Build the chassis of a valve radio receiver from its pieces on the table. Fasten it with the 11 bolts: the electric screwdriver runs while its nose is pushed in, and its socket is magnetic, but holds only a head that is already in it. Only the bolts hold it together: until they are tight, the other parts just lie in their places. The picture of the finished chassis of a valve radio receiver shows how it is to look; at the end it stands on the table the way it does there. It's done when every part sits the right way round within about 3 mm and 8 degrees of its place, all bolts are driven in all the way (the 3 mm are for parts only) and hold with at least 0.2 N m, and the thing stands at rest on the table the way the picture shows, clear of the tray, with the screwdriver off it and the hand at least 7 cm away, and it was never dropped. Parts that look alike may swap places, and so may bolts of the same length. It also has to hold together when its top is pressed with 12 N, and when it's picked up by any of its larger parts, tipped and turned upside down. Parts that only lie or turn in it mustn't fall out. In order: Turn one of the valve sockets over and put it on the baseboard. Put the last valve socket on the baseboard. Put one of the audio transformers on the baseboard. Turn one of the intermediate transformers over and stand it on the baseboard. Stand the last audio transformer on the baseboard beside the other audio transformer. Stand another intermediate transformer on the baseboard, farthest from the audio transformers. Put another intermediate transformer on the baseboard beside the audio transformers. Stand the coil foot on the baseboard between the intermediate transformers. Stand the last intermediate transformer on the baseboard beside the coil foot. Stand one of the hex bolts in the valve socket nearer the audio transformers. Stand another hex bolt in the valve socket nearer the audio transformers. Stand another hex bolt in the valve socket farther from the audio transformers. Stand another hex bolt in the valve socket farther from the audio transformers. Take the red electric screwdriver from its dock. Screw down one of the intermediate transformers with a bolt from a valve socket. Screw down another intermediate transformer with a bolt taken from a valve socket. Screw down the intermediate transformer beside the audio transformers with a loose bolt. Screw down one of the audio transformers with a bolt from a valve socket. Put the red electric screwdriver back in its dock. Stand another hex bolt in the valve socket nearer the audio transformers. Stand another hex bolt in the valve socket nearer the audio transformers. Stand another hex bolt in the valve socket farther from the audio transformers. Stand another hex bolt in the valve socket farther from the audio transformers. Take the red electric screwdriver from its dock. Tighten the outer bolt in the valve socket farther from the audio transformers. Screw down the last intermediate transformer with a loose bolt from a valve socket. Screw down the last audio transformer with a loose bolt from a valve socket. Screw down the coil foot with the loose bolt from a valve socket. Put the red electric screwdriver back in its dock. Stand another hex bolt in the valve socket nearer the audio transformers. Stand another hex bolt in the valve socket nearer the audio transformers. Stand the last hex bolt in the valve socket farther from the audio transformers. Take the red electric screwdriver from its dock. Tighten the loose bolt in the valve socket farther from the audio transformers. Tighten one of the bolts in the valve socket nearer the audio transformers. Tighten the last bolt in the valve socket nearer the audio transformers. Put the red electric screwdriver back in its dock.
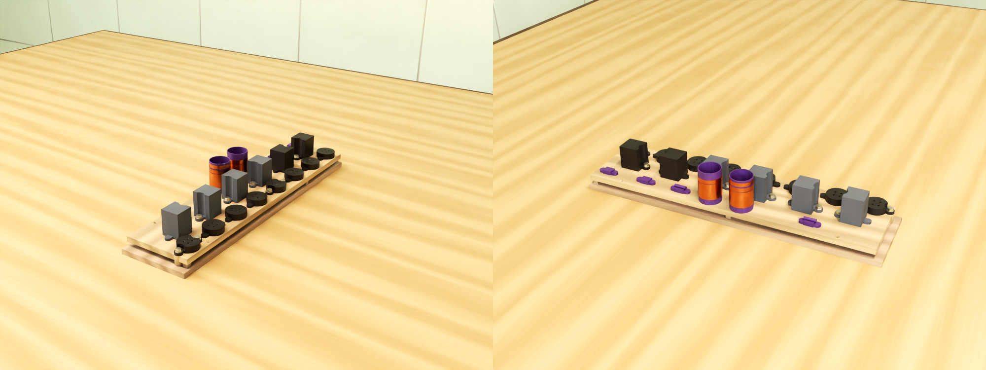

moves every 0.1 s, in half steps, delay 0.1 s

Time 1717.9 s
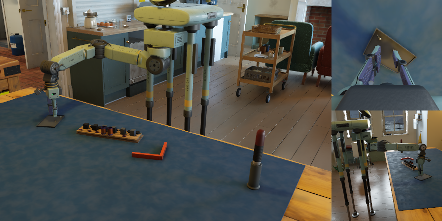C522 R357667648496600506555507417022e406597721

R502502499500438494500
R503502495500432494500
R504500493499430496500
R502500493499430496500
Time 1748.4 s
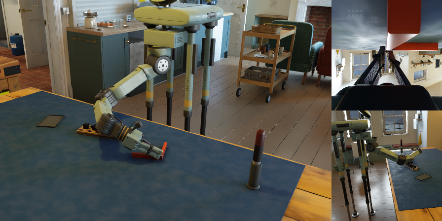C522 R496671551588544486516501599007e427649649

R500500500500500500497
hold
hold
hold
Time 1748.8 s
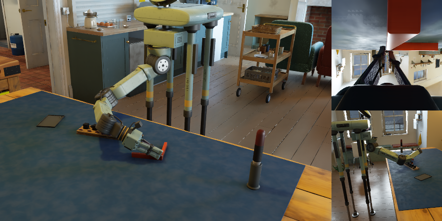C522 R496671551588544486516501599006e427649649

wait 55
R500498500
R501486502
R499468504
R494446508499500502500
R490430514495496506500
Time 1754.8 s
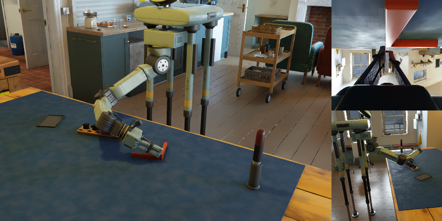C522 R496667552588544485516501599006e426648649

R467446537487490519500
R445474561477484534500
R435492574473478542500
R434500577474474544500
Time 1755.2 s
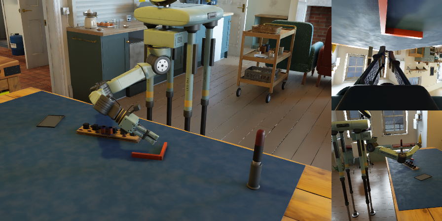C522 R489657560582556486509512599006e419640655

R432504577476470543500
R428504580478468544500
R428500580482466543500
R426496579484464543500
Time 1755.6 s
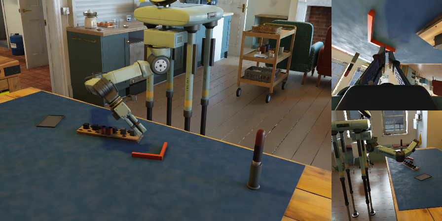C522 R474657577563577488481530594006e410631668

R427496577486464542500
R431498575488462543500
R429502576491460545500
R429502574494460542500
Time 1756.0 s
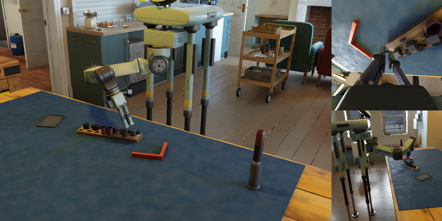C522 R457656595534594491444528578006e404620684

R431502575498460540500
R433502575500460540500
R445508561503468530500
R459518544505476524500
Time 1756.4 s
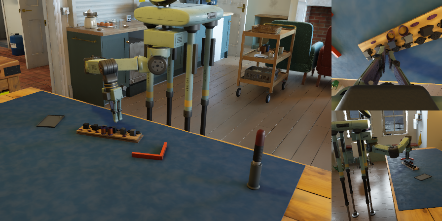C522 R443656610510599494421511560006e402615694

R476530524503484516500e500508519
R490540507
R496542501
R498534499
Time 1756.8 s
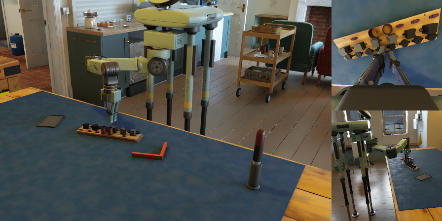C522 R438663616499600496413501550006e402616700

R500520500
R500506500
hold
hold
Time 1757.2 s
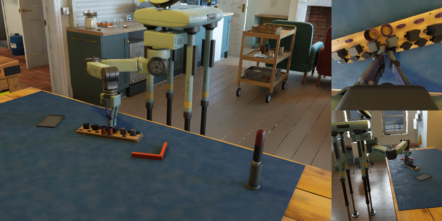C522 R437667616499600497413501550006e402618700

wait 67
R500502500
R501506502
hold
R498502501
R498502501
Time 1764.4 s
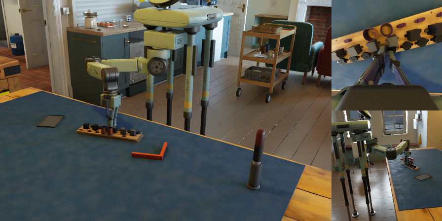C522 R437668616499600497413501550006e402618701

R500504500
R502504499
R499504498
R499504498
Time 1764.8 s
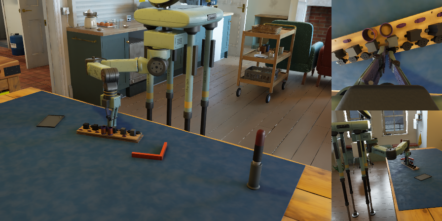C522 R437669616499600497413501550006e402619701

R500504500
hold
R500502500
hold
